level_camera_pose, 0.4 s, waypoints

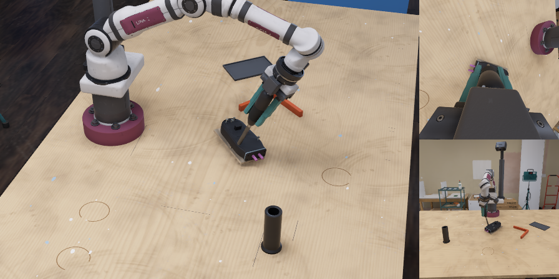R 101 990 1404, -47 88 10, -63 -41 66, 32. Camera 1160, -1 60 80, 100 1 0
R525747601453588510437459566032

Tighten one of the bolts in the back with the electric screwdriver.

R526746601453588511437459566000
